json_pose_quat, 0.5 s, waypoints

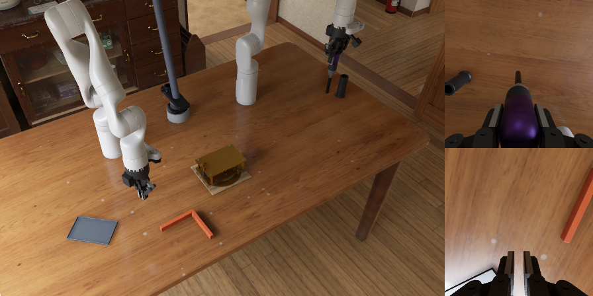R 430 -353 122, 1 0 -100, 94 34 1, 10. L 344 550 305, 0 -2 -100, 13 -99 2, 34. Camera 1343 -610 1194, -61 39 -69, 53 85 0
{"right": {"position": [0.430, -0.353, 0.122], "rotation": [0.002, 0.575, 0.818, 0.004], "gripper": 0.010}, "left": {"position": [0.344, 0.550, 0.305], "rotation": [0.008, 0.998, 0.064, 0.002], "gripper": 0.034}}

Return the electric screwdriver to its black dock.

{"left": {"position": [0.267, 0.732, 0.303], "rotation": [0.004, 0.999, -0.033, 0.002], "gripper": 0.000}}
